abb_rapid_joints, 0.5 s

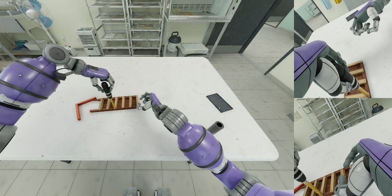R joints 35 23 -39 122 6 -47 92, 474 43 906, 24 84 -49, 96 -28 1, 11, tips 18 29 106, 18 66 108, 6 43 74, -10 40 66. L joints 72 48 -33 92 90 -80 -41, 524 206 949, -1 -6 -100, -37 93 -6, 22, tips 15 -25 124, 24 -62 125, 6 -61 126, -10 -43 56. Torso joints 429. Base. Head 0 50. Camera 164 0 1307, 64 0 -77, 0 -100 0
T_ROB_R: MoveAbsJ [35.0,23.4,-39.2,121.7,5.5,-46.9,91.7], vmax, fine, tool0;
T_ROB_R: g_MoveTo 11.0;
T_ROB_R: Set_thumb [17.7,28.6,106.1];
T_ROB_R: Set_index [17.7,66.0,107.8];
T_ROB_R: Set_middle [6.0,43.2,74.3];
T_ROB_R: Set_ring [-9.9,40.0,65.7];
T_ROB_L: MoveAbsJ [71.8,48.0,-33.4,92.0,89.6,-80.0,-40.8], vmax, fine, tool0;
T_ROB_L: g_MoveTo 21.9;
T_ROB_L: Set_thumb [15.3,-24.7,124.2];
T_ROB_L: Set_index [23.8,-62.1,125.0];
T_ROB_L: Set_middle [5.8,-61.2,125.5];
T_ROB_L: Set_ring [-9.8,-43.1,55.6];
Set_torso [429.5];
Set_base [0.0,0.0,0.0];
Set_head [0.0,50.0];

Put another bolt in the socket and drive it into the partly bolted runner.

T_ROB_R: MoveAbsJ [35.1,25.1,-38.3,122.1,6.9,-47.5,91.5], vmax, fine, tool0;
T_ROB_R: g_MoveTo 9.5;
T_ROB_R: Set_thumb [17.7,29.6,106.0];
T_ROB_R: Set_index [17.7,65.0,107.8];
T_ROB_R: Set_middle [5.7,43.4,73.9];
T_ROB_R: Set_ring [-9.9,40.0,64.7];
T_ROB_L: MoveAbsJ [68.7,49.5,-30.1,89.8,94.4,-78.7,-45.6], vmax, fine, tool0;
T_ROB_L: g_MoveTo 6.8;
T_ROB_L: Set_thumb [16.8,-46.7,117.7];
T_ROB_L: Set_index [22.4,-52.8,121.7];
T_ROB_L: Set_middle [6.0,-50.3,121.5];
T_ROB_L: Set_ring [-9.8,-43.1,55.7];
